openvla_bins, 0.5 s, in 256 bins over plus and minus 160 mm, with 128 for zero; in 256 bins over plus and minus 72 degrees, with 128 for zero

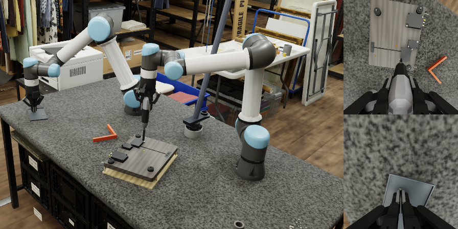R -806 -38 2174, -9 90 43, 76 -22 61, 2. L -123 -44 1789, -10 90 43, -97 -19 17, 32. Camera 1032, 9 -89 -44

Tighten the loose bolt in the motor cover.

128 128 128 128 128 128 1 131 129 129 128 128 128 67
